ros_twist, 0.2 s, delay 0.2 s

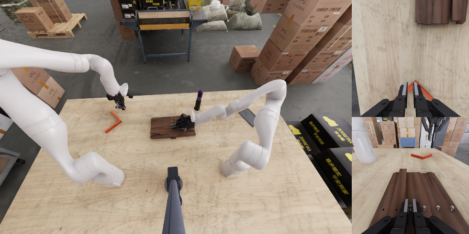R 355 -31 45, 0 90 -43, 100 0 0, 6. L 470 304 151, 0 0 -100, -100 0 0, 11. Camera -89 -5 814, 56 -4 -83, -7 -100 0

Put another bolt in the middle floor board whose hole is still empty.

right_twist: {linear: {x: 0.000, y: 0.000, z: 0.000}, angular: {x: 0.00, y: 0.00, z: 0.00}}
right_gripper: {position: 0.000}
left_twist: {linear: {x: 0.000, y: 0.000, z: 0.000}, angular: {x: 0.00, y: 0.00, z: 0.00}}
left_gripper: {position: 0.011}
